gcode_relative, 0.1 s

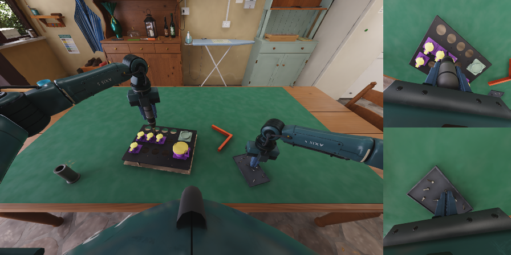R 414 -282 16, -6 0 -100, -20 -98 1, 2. L 552 183 184, 1 0 -100, 26 -97 0, 35. Base. Head 0 44. Camera 111 0 538, 72 0 -69, 0 -100 0

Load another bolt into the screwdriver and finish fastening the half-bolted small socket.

T1 G91 G1 X-0.1 Y0.5 Z2.2 A0.0 B0.0 C0.3 S0.0
T2 G91 G1 X-0.1 Y0.5 Z2.1 A0.0 B0.0 C0.0 S25.5
